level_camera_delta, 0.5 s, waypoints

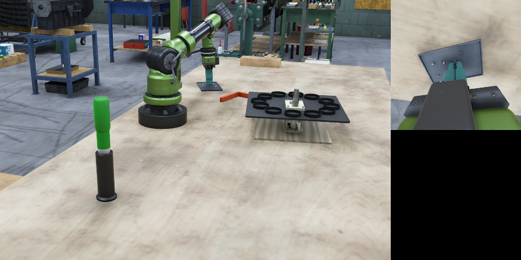R 69 478 2017, 6 100 1, 9 0 -100, 6. Camera 504, 0 33 94, 100 -1 0

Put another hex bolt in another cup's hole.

R592449405504557524494
